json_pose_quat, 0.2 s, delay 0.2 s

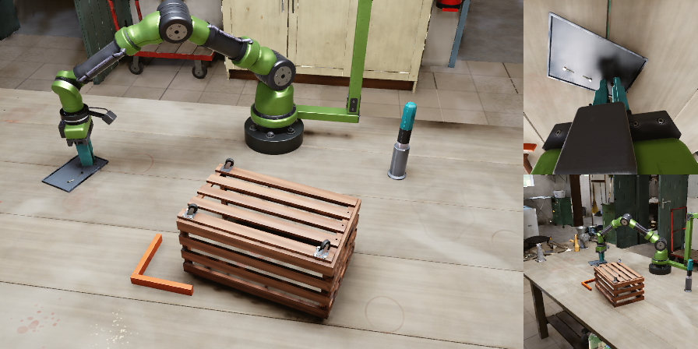R 211 -471 27, -1 0 -100, -96 -27 1, 12. Camera 1207 175 805, -78 -14 -61, -17 99 -1
{"arm": {"position": [0.211, -0.471, 0.027], "rotation": [0.003, 0.796, -0.605, -0.003], "gripper": 0.012}}

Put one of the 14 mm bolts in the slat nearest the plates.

{"arm": {"position": [0.210, -0.471, 0.025], "rotation": [0.003, 0.791, -0.612, -0.003]}}
